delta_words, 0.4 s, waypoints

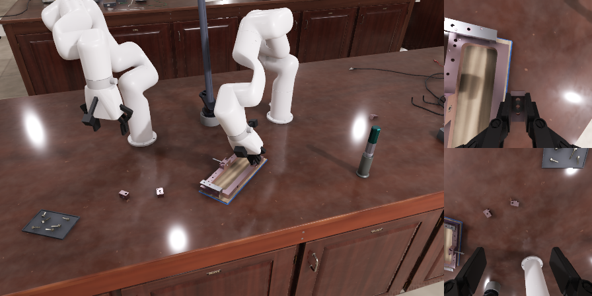R -354 568 912, 0 100 0, -97 0 24, 89. L 111 739 985, 39 88 26, 86 -25 -44, 19. Camera 839, 0 58 82, 100 0 0

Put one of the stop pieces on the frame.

R right 0 tipaway 0 L left 46 up 4 near 24 tipaway 4 cw 28 tipleft 2 close 19
